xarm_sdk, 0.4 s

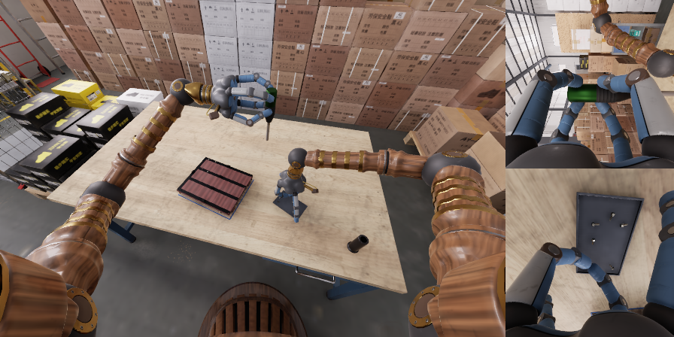R 603 -180 25, 0 0 -100, -16 99 0, 0, tips 0 -10 163, 134 0 167, 0 10 163, -135 0 167. L 641 -50 528, -18 -98 -1, -70 14 -70, 41, tips 0 32 177, 31 1 177, -1 -29 177, -29 -1 177. Base. Head 0 50. Camera 115 0 834, 64 0 -77, 0 -100 0
right.set_servo_cartesian([602.9, -179.6, 25.5, -180.0, -0.2, -170.7])
right.set_gripper_position(1)
right.move_thumb(0.0, -9.7, 162.7)
right.move_index(133.8, -0.1, 166.5)
right.move_middle(-0.5, 10.1, 163.0)
right.move_ring(-135.1, -0.3, 166.5)
left.set_servo_cartesian([640.9, -50.3, 528.0, -91.0, -45.6, 170.5])
left.set_gripper_position(177)
left.move_thumb(0.0, 31.5, 176.7)
left.move_index(30.9, 1.3, 177.0)
left.move_middle(-1.3, -28.7, 177.0)
left.move_ring(-29.3, -1.4, 177.0)
base.move(0.0, 0.0, 0.0)
head.move(0.0, 50.1)

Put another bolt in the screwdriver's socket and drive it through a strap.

right.set_servo_cartesian([598.0, -177.3, 23.6, -179.9, 0.2, -167.7])
right.set_gripper_position(0)
right.move_thumb(0.0, -8.4, 161.6)
right.move_index(133.9, -0.1, 166.4)
right.move_middle(-0.4, 8.3, 161.6)
right.move_ring(-134.9, -0.3, 166.6)
left.set_servo_cartesian([640.8, -50.2, 528.6, -91.0, -45.6, 170.5])
left.set_gripper_position(114)
left.move_thumb(-3.0, 10.7, 164.9)
left.move_index(-1.2, -17.7, 156.6)
left.move_middle(17.7, 3.3, 156.0)
left.move_ring(2.6, 17.7, 156.9)
head.move(-0.1, 50.2)
